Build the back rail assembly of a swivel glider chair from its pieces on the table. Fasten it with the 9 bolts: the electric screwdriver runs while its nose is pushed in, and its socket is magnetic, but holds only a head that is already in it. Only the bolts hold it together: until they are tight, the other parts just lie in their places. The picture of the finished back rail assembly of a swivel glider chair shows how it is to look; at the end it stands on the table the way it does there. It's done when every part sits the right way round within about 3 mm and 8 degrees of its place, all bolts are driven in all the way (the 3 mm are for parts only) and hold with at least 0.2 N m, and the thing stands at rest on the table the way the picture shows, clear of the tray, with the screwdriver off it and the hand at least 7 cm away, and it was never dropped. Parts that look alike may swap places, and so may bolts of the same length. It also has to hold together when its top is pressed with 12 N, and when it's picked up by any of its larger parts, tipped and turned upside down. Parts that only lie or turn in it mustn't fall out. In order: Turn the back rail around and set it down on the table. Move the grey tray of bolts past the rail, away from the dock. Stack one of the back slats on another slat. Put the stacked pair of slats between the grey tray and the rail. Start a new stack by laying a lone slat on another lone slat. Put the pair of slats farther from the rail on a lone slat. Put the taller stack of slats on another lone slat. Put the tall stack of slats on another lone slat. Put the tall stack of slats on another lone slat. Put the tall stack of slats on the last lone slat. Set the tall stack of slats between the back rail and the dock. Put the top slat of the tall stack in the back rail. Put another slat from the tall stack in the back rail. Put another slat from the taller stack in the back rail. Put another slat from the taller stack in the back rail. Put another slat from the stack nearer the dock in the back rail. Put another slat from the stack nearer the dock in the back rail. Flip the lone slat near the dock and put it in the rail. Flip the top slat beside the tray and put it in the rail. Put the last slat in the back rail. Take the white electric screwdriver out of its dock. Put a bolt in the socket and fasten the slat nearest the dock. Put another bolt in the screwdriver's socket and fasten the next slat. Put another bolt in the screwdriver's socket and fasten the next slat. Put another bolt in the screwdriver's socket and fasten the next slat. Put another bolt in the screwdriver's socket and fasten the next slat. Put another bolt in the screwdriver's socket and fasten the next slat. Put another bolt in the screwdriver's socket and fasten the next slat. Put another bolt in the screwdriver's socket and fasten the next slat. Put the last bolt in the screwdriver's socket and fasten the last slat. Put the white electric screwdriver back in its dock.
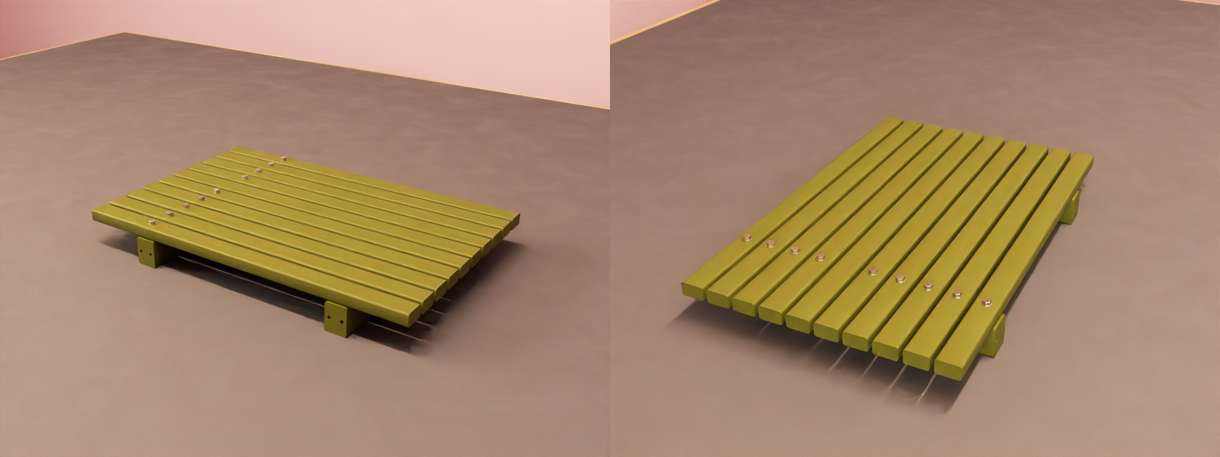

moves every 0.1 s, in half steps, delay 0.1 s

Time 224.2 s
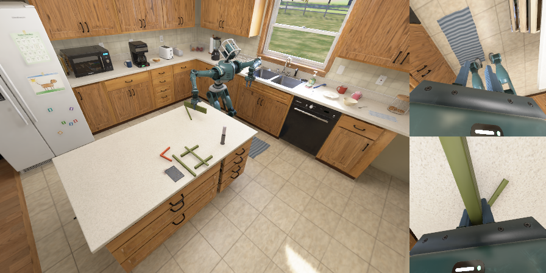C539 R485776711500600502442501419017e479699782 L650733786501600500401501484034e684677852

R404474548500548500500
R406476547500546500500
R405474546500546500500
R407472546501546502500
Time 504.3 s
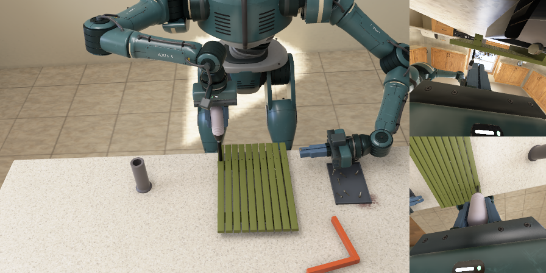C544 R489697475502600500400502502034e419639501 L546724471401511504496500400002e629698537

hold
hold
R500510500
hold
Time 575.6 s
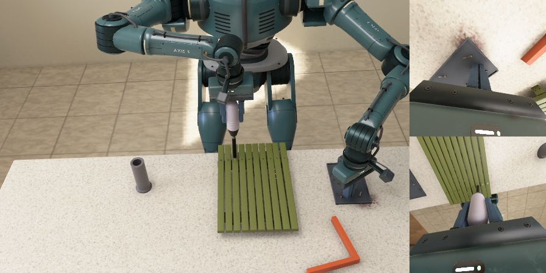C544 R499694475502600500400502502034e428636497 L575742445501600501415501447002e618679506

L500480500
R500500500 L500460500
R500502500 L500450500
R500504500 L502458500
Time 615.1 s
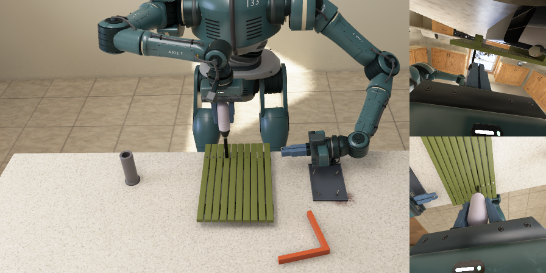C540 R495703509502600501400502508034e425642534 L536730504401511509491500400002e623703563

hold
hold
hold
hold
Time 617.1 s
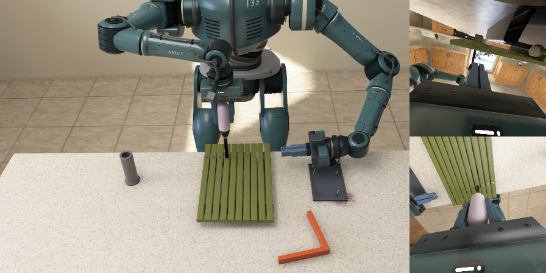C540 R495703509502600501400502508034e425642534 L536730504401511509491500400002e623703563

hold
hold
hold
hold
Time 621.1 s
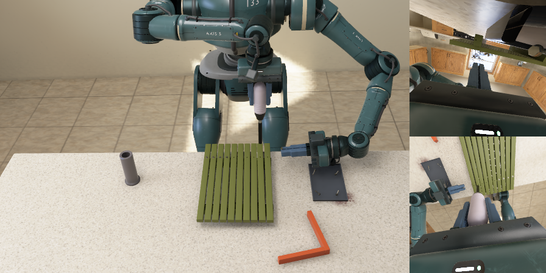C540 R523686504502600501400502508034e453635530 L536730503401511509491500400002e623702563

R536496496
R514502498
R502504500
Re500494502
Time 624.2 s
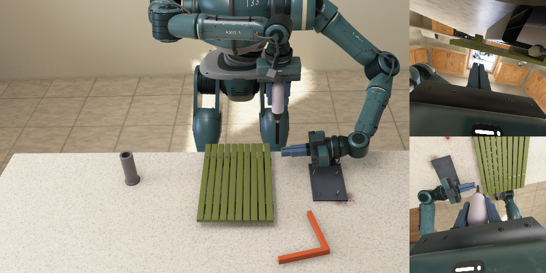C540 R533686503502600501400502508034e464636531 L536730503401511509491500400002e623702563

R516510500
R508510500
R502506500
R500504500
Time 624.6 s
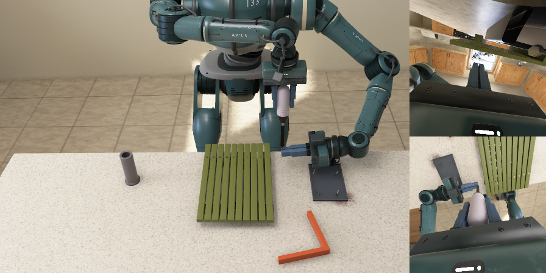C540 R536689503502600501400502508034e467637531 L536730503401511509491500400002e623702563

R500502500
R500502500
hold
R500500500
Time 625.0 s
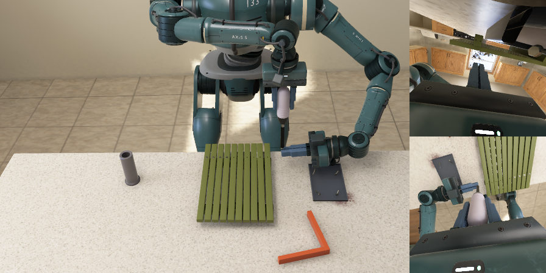C540 R536690503502600501400502508034e467638531 L536730503401511509491500400002e623702563

R500500500500496500500
R500500500500482500500
R500500500500468500500
R500498500500464500500 L500498500
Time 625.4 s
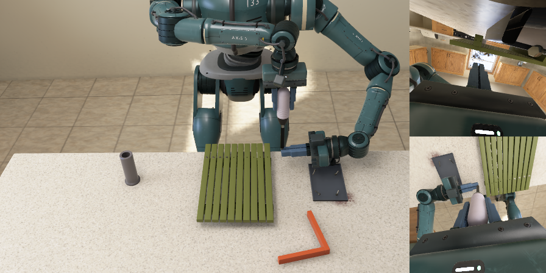C540 R536691503502600501400502502034e467638531 L536730503401511509491500400002e623702563

R500498500500464500500
R500500502500464500500e500498500
R498500502500464500500
R498500502500464500500
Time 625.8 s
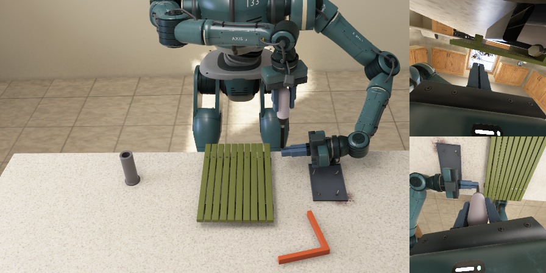C540 R537691503502600501403502474034e467639530 L536730503401511509491500400002e623702563

R498500500500464500500
R500500498500464500500
hold
R500500500500528500500
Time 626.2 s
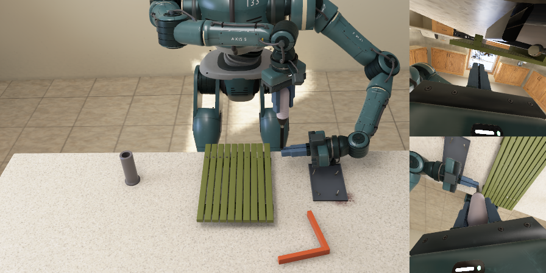C540 R536691503502600501414502449034e466640530 L536730503401511509491500400002e623702563

R500500500500572500500e502490504
R500500500500590500500
R500500500500592500500
R500498500500590500500e502486502
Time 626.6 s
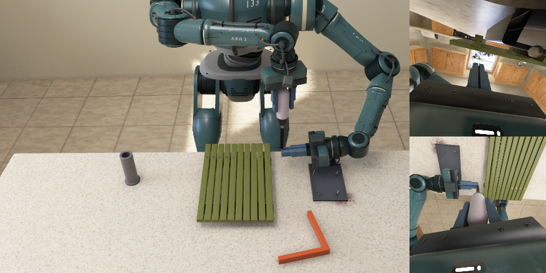C540 R536691503502600501401502488034e467639531 L536730503401511509491500400002e623703563

R500500500500592500500
R502500500500590500500
R500498500500568500500
R500498500500500500500e500496502
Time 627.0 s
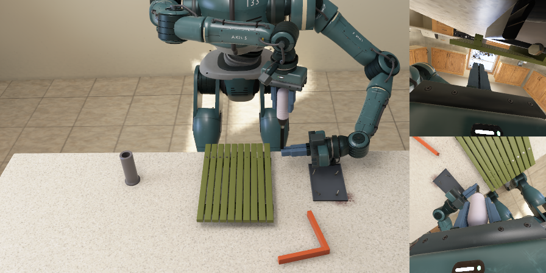C540 R536691503502600500416502554034e467637531 L536730503401511509490500400001e623702563

R500498500500436498500
R500498500500412498500
R500498500500408500500e498508498
R500500502500404500500
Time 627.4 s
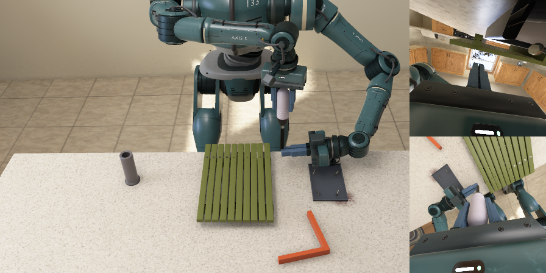C540 R536691503502600500404502528034e467638531 L536730503401511509491500400001e623702563

R500498502500414500500
R500498500500452500500
hold
hold
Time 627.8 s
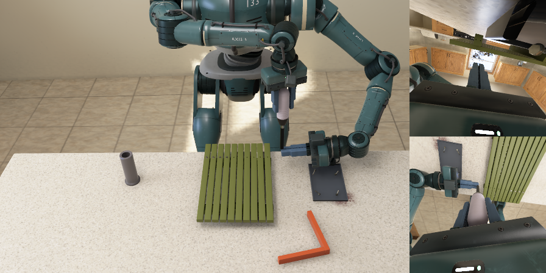C540 R536691503502600501404502471034e466640530 L536730503401511509491500400001e623702563

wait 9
R500496500
hold
R500494500
hold
hold
hold
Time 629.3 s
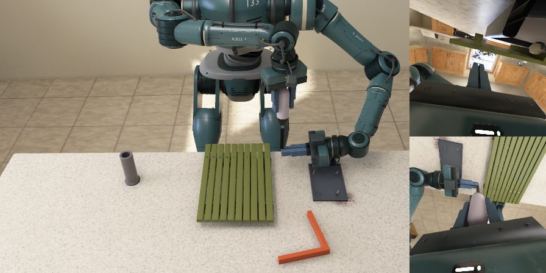C540 R536691503502600501404502471034e467640530 L536730503401510509491500400002e623702563

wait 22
R500498500
hold
R500500500 L500504500500500498514
L500502500500500500510
L500500500
hold
L506498500
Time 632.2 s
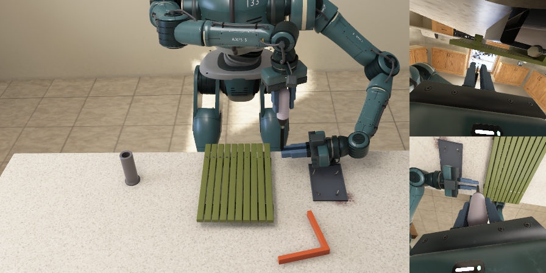C540 R536691503502600501404502471034e467640530 L536730503401510509491500400012e623703563

L520498498498500498500
R498498502 L534498494490500494500
R492498502 L538498493476504486500
R476496504500504500500e474490498 L532498492462508479500
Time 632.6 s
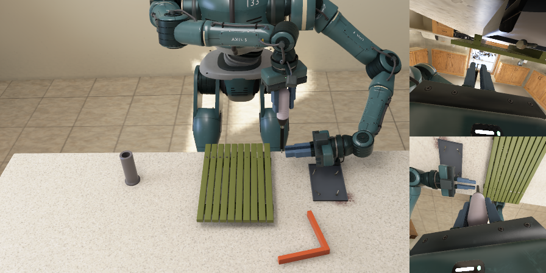C540 R536691503502600501404502470034e466640530 L540730503401513509491497400012e624701564

R450496505500512500500 L520500490452512473500
R426498507500520500500 L512500488446516469500
R408498509500526500500 L510502488446520467500
R400498511502532500500e400488509 L512500490448522467500
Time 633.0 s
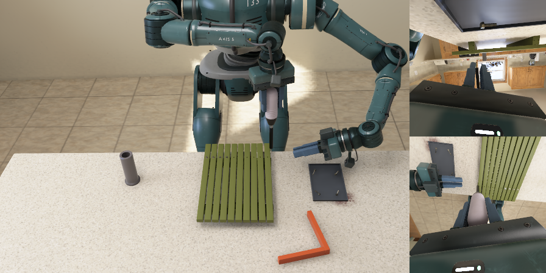C540 R526691504502600501402502479034e455638529 L545730501407535509478467408012e628695563

R400500513502534500500 L512500490450526469500
R412506511500530502500 L512500490452530469500
R438512505500520502500 L512500490454532467500
R464514502502512500500 L514500488456534467500
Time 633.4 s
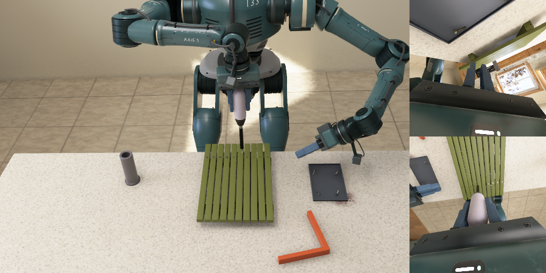C540 R505692506502600500400502503034e434637532 L548730500420560508451444434012e629690560

R486510500 L516498488458538467500
R498506500 L516498490462542467500
R502502500 L516498490466544468500
R500502500 L516498490468546468500
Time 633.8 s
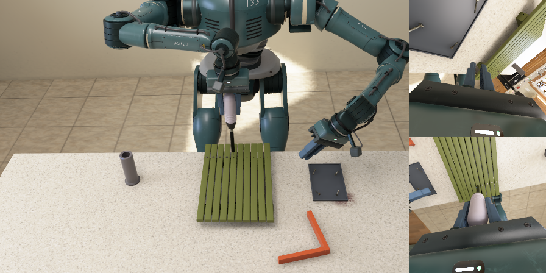C540 R500694506502600501400502508034e430639533 L551731498440580506422444471012e628687555

L516496490470546468500
R500500500 L516496490474548466500
L516496490478550466500e482484466
L516500490482548468500
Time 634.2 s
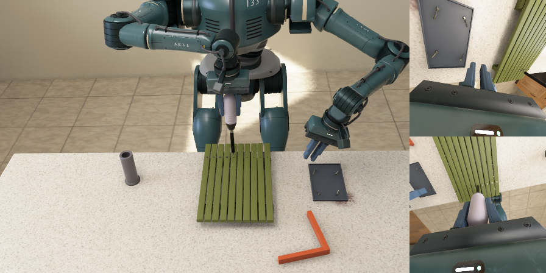C540 R500695506502600501400502508034e430639533 L555730495464593504408464513012e624685549

L514508492486544472500
L510518494490534478500
L506528498496518488500
L502526500498506496500
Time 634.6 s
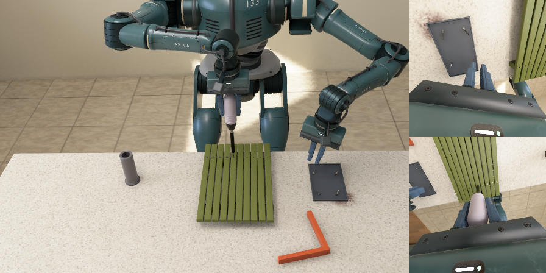C540 R500695506502600501400502508034e430639533 L559732494486599501412487547012e621684543

L500514500
R500498500 L500502500500500500500
hold
hold
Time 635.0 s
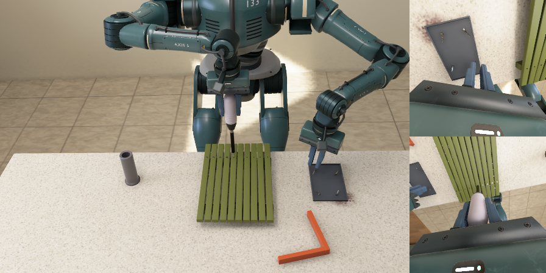C540 R500695506502600501400502508034e430639533 L559736493488599501414489549012e620685544

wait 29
L500502500
R500500504 L502514502
R502504508 L502528506
R502506510 L504536508
R500504510e498494502 L504538508
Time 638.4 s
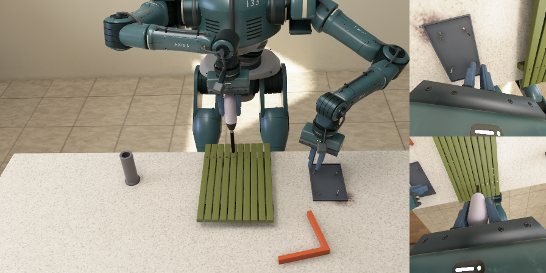C540 R500695507502600501400502508034e430639533 L559739494488599501413489549012e620686544

R500502506 L502530506
R500502502 L500516502
R500502500 L500508500
R500502498
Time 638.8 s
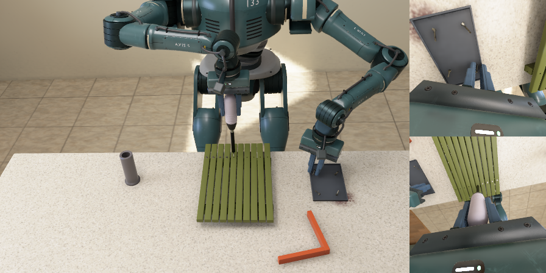C540 R500696508502600501400502508034e429639533 L560745495488599501414489549012e620688546

L502502500
R500500500 L502504500
hold
L500502500
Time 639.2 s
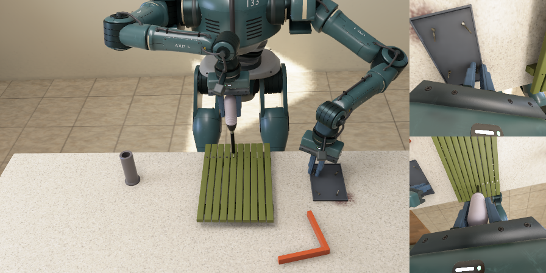C540 R500697508502600501400502508034e430639533 L560746495488599501414489549012e620688546

L500502500
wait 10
R500500500
R500504500
R498506500
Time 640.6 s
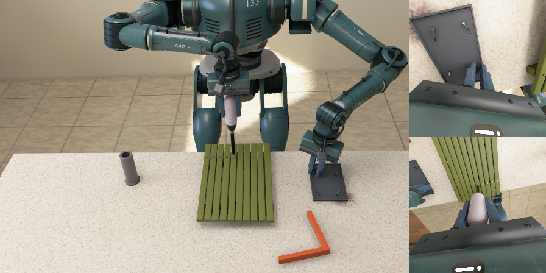C540 R500697508502600501400502508034e430639533 L560746495488599501413489549012e621688546

hold
hold
hold
hold
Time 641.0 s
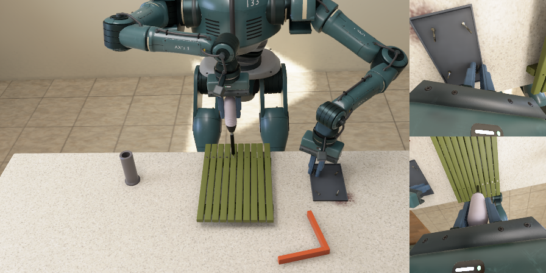C540 R500698508502600501400502508034e429640533 L560746495488599501413489549012e621688546

hold
hold
hold
hold
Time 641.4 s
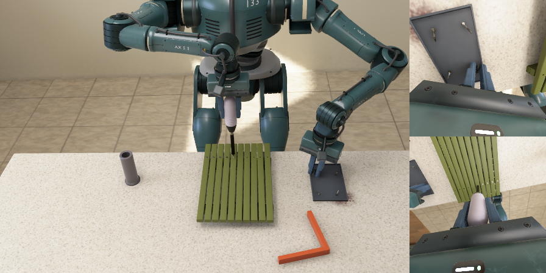C540 R500698508502600501400502508034e429640533 L560746495488599501413489549012e621688546

L500502500500500500488
R500500500
R500502500
R500504500
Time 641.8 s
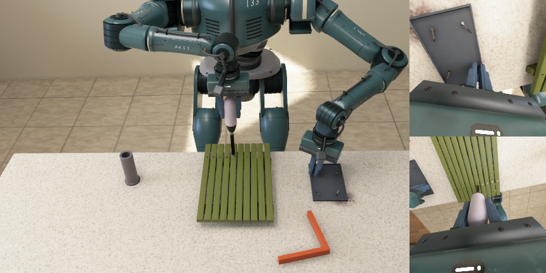C540 R500698508502600501400502508034e429640533 L560746495488599501414489549006e620688546

R502504500
R502504500 L500504500
R500498500 L500500500
hold
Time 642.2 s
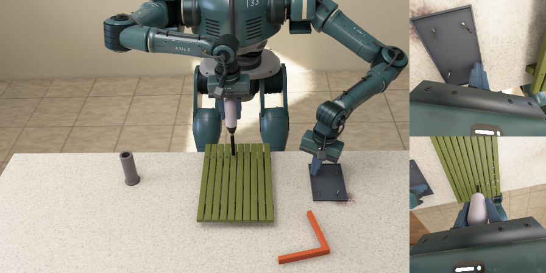C540 R500700508502600501400502508034e429640532 L560746495488599501414489549000e621688546

hold
hold
hold
hold
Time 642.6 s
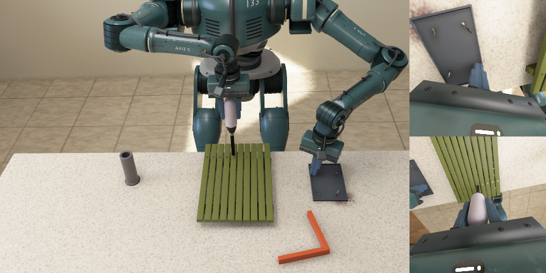C540 R500699508502600501400502508034e429640532 L560746495488599501413489549000e621688546

hold
hold
R500500500
R500502500
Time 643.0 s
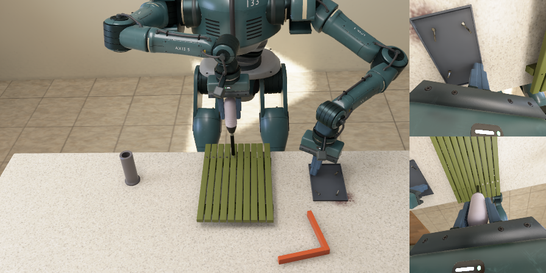C540 R500699508502600501400502508034e429640532 L560746495488599501413489549000e621688546

R500504500
R500506500
R500506500
R500508500
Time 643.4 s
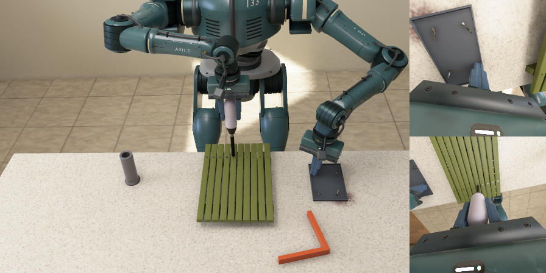C540 R500700508502600501400502508034e429641532 L560746495488599501413489549000e621688546

R500512500
R502512500
R502512500
R500512500
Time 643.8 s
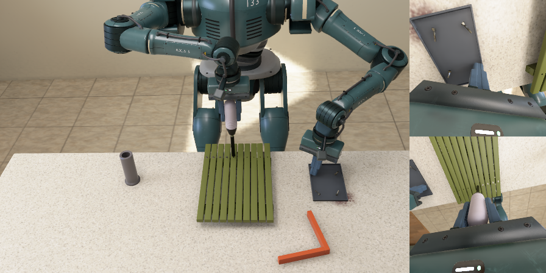C540 R500701508502600501400502508034e429641532 L560746495488599501413489549000e621688546

R500512500
hold
hold
hold
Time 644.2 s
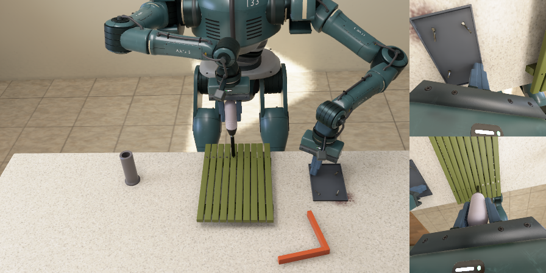C540 R500702508502600501400502508034e430642532 L560746495488599501413489549000e620688546

hold
hold
hold
hold
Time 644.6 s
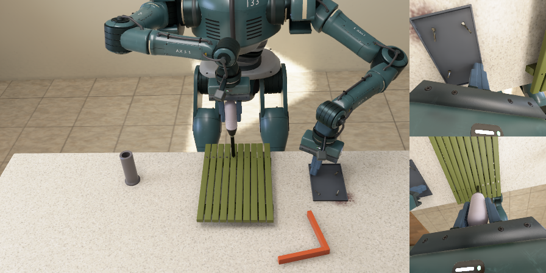C540 R500702508502600501400502508034e430642532 L560746495488599501413489549000e620688546

hold
hold
hold
hold
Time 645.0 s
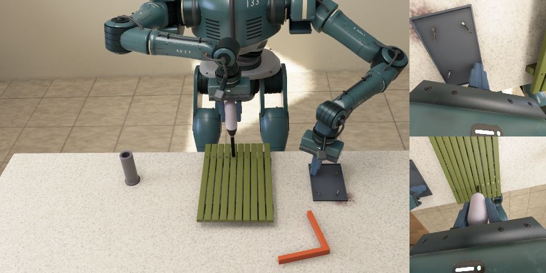C540 R500702508502600501400502508034e430642532 L560746495488599501413489549000e621688546

hold
hold
hold
hold
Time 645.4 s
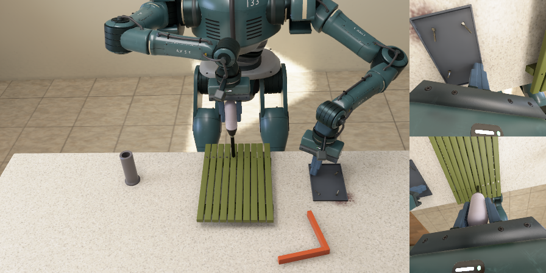C540 R500702508502600501400502508034e430642532 L560746495488599501413489549000e621688546

hold
R500510500
hold
hold
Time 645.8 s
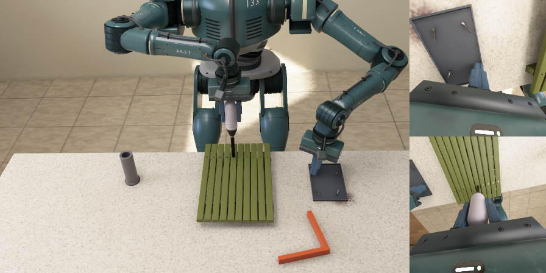C540 R500702508502600501400502508034e430642532 L560746495488599501413489549000e621688546

R500510500
hold
hold
hold
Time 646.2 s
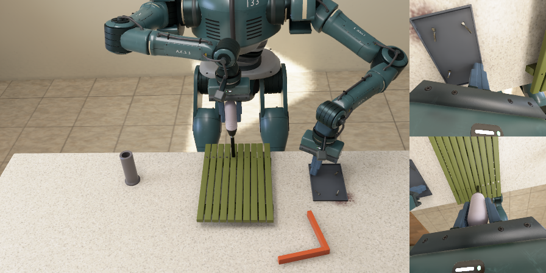C540 R500702508502600501400502508034e430642532 L560746495488599501413489549000e621688546

hold
R500510500
hold
hold
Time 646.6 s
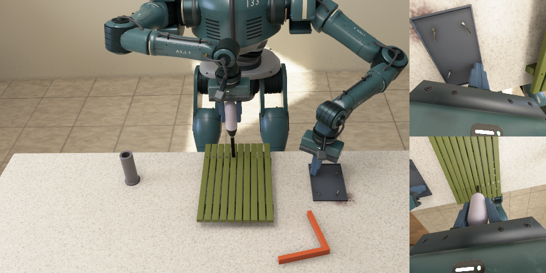C540 R500702508502600501400502508034e430642532 L560746495488599501413489549000e621688546

hold
R500510500
hold
R500510500
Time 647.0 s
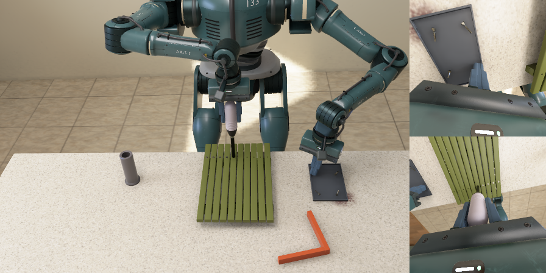C540 R500702508502600501400502508034e430642532 L560746495488599501413489549000e621688546

hold
R500510500
hold
R500510500
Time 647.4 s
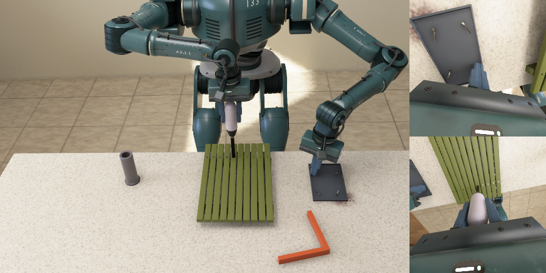C540 R500702508502600501400502508034e430642532 L560746495488599501413489549000e621688546

hold
R500510500
hold
R500510500
